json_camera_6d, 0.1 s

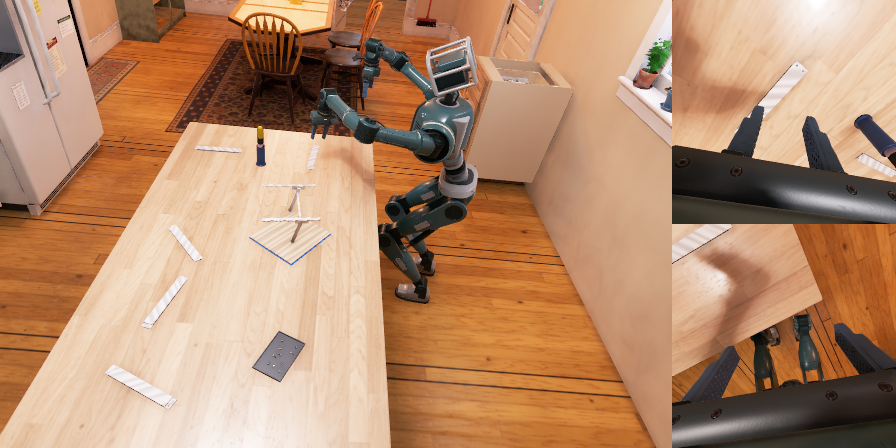R 151 -640 2128, -9 76 64, 29 -60 75, 110. L -81 -405 2055, -23 71 66, -91 9 -41, 46. Base. Camera 1180, 9 -76 -64
{"right": {"position": [0.151, -0.640, 2.128], "rotation": [-0.953, -0.252, 0.168, 0.290, -0.596, 0.749], "gripper": 0.110}, "left": {"position": [-0.081, -0.405, 2.055], "rotation": [0.353, 0.698, -0.623, -0.906, 0.090, -0.414], "gripper": 0.046}, "base": [0.000, 0.000, 0.000]}

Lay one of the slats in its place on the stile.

{"right": {"position": [0.151, -0.640, 2.128], "rotation": [-0.953, -0.252, 0.168, 0.290, -0.596, 0.749], "gripper": 0.110}, "left": {"position": [-0.095, -0.397, 2.105], "rotation": [0.178, 0.683, -0.708, -0.968, -0.009, -0.252], "gripper": 0.046}, "base": [0.000, 0.000, 0.000]}
